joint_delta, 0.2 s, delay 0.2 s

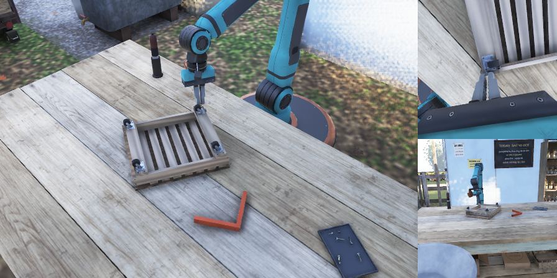R joints 6 -12 124 10 65 108, 524 -15 93, 9 16 -98, 88 -48 0, 6. Base. Camera 1261 757 889, -52 -52 -68, -69 72 -1

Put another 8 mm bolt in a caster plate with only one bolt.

R493502503500494506497 B500500500
